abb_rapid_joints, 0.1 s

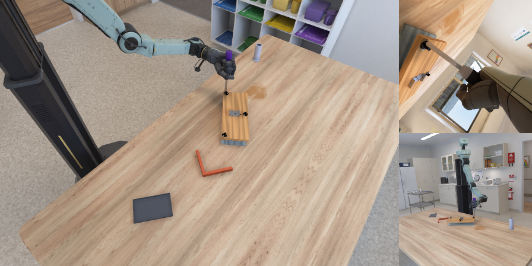R joints -9 23 50 -95 -69 15, 679 -162 214, -12 -99 0, 99 -12 -5, 0, tips 44 76 123, 27 49 78, 7 48 77, -13 45 71. Torso joints 777. Base. Camera 229 -986 945, 21 59 -78, 94 -34 0
MoveAbsJ [-9.3,23.4,49.7,-95.0,-69.2,15.2], vmax, fine, tool0;
g_MoveTo 0.0;
Set_thumb [43.9,75.7,123.3];
Set_index [27.0,49.1,77.5];
Set_middle [6.9,48.2,77.2];
Set_ring [-13.2,45.2,70.6];
Set_torso [777.4];
Set_base [0.0,0.0,0.0];

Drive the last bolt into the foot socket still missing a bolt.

MoveAbsJ [-9.2,23.3,50.0,-94.5,-69.1,15.2], vmax, fine, tool0;
Set_thumb [43.6,76.9,122.5];
Set_index [27.8,56.2,70.5];
Set_middle [6.5,56.2,72.2];
Set_ring [-13.4,47.2,68.6];
Set_base [0.0,0.1,0.0];
